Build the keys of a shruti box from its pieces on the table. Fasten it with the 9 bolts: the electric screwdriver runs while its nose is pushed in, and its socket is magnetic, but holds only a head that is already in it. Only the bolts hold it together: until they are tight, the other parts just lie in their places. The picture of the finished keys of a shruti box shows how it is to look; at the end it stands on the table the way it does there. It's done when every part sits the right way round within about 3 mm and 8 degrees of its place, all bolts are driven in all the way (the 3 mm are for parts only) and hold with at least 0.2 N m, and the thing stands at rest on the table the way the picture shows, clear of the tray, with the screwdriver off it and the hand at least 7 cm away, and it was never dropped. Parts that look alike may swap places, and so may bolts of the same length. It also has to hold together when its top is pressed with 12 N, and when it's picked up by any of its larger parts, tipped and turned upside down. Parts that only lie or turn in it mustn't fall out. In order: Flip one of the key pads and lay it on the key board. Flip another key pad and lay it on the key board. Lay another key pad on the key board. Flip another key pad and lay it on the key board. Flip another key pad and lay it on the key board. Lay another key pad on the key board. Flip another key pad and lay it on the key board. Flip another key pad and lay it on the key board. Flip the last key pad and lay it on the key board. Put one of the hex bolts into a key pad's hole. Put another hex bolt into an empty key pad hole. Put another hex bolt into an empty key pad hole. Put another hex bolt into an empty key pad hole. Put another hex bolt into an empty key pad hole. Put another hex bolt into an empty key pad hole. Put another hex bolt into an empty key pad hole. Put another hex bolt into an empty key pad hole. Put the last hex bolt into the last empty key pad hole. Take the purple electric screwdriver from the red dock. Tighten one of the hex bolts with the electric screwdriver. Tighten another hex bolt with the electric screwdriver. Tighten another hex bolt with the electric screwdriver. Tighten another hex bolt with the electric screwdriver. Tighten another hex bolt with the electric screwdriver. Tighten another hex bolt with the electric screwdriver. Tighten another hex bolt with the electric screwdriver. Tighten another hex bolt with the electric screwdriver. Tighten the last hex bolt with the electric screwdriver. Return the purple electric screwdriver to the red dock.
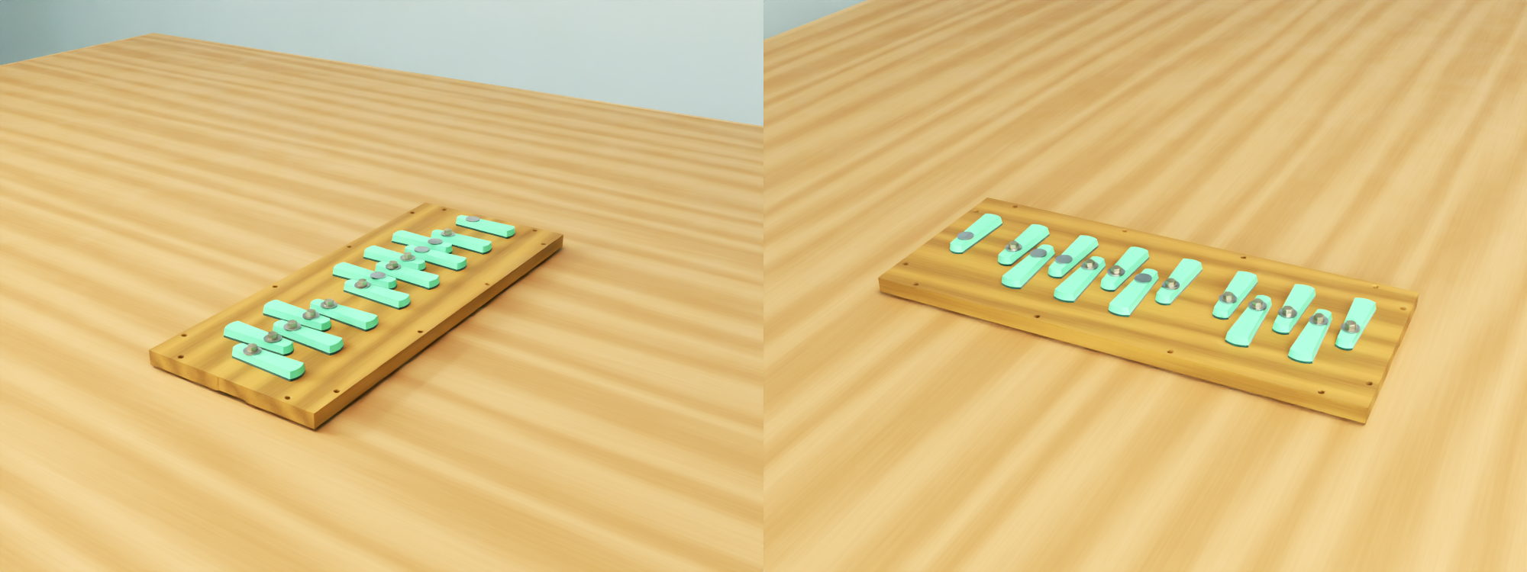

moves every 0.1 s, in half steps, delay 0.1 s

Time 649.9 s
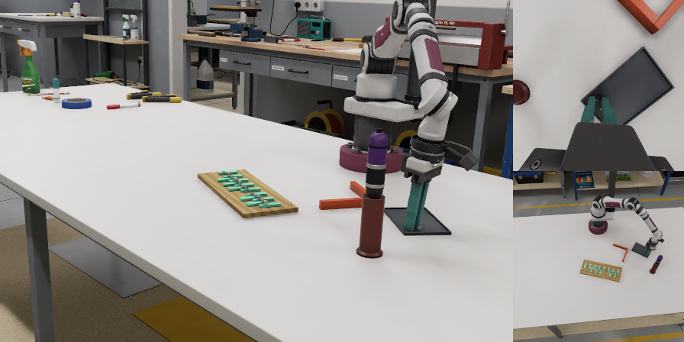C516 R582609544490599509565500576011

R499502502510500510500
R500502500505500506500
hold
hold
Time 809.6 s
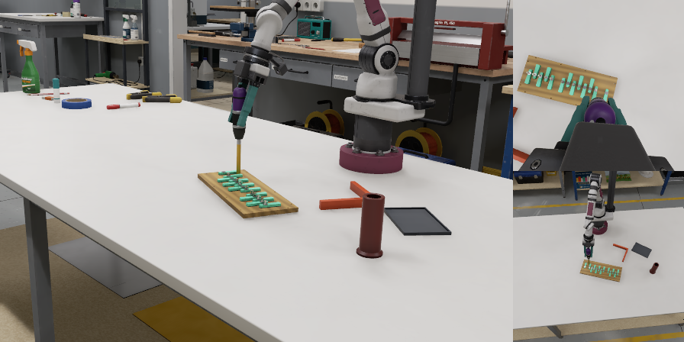C516 R492575622471594483447499585033

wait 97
R500496500
R500490503
R500486503
R501488496
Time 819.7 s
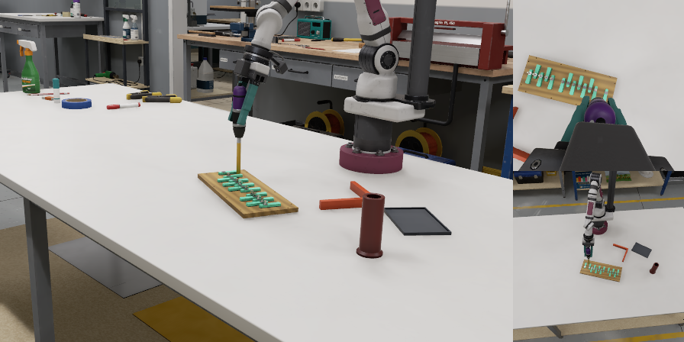C516 R492574623471594482447499585033

R500492487
R499494484
R500496487
R502498491
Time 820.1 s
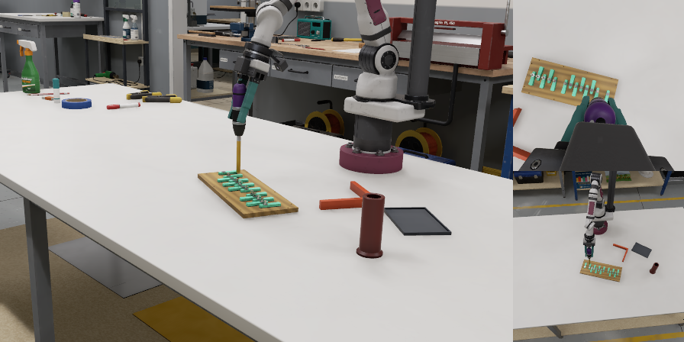C516 R492572620471594483447499585033

R501500496
hold
hold
R500498500
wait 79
R500500500
R500502500
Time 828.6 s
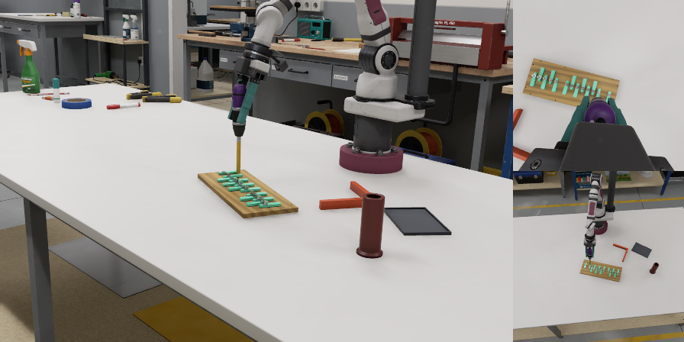C516 R492572619471594483447499585033

R500502500
R501502498
R501502498
hold
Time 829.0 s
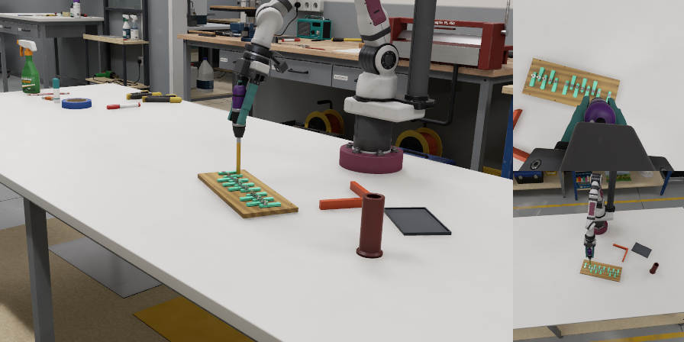C516 R492573619471594483447499585033

R500502500
R503502500
hold
R500500500
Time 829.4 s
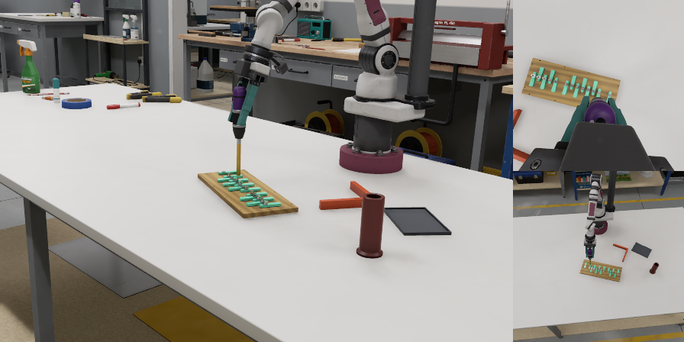C516 R492574619471594483447499585033

R499498502
R499496502
R500492500
R500490500
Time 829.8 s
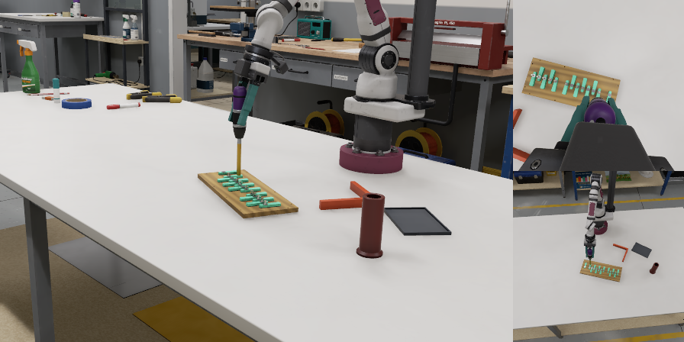C516 R492573619471594483447499585033

R493488502
R485486506
R479488504
R476492499
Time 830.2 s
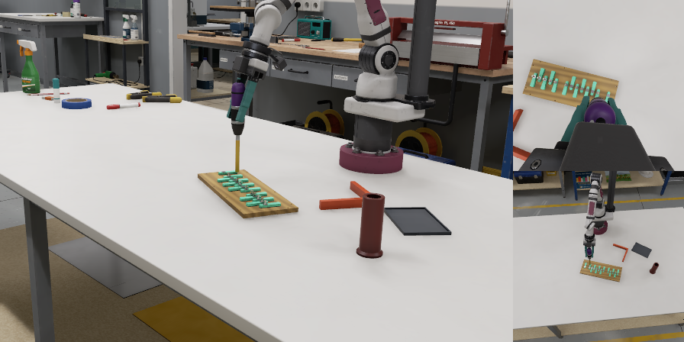C516 R491571620471594482447500585033

R475494497
R478496496
R484498498
hold
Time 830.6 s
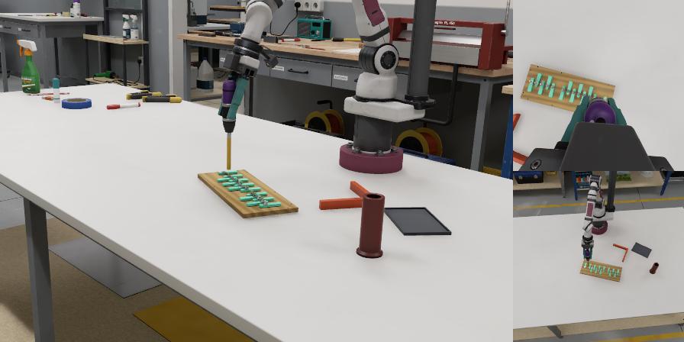C516 R486570619471594483447499585033

hold
hold
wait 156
R501498498
R505500494
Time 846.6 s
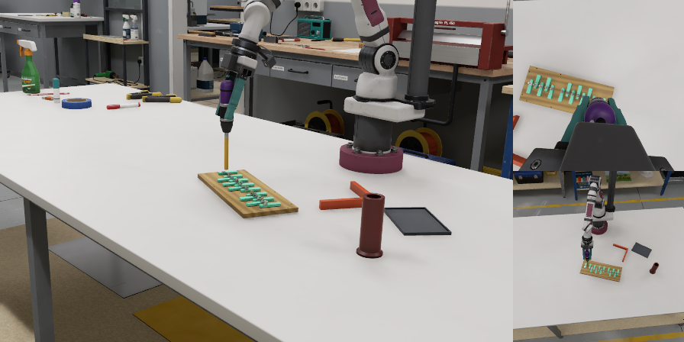C516 R485570619471594483447499585033

R506500492
R508500493
R508502493
hold
